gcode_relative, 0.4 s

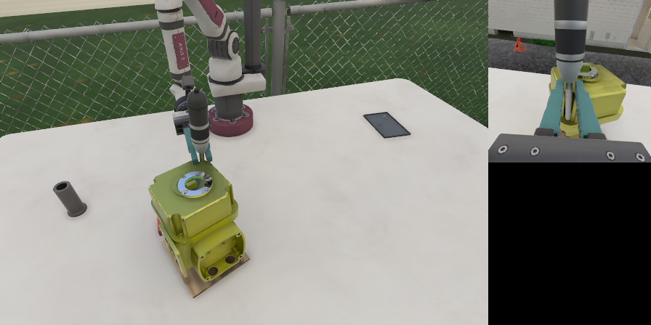R 422 -126 206, 99 6 -15, 6 -100 0, 17. Camera 866 -125 561, -74 15 -65, 22 97 -4

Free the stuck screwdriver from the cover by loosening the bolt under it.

G91 G1 X0.4 Y-0.3 Z-0.4 A0.1 B0.2 C-0.7 S0.0
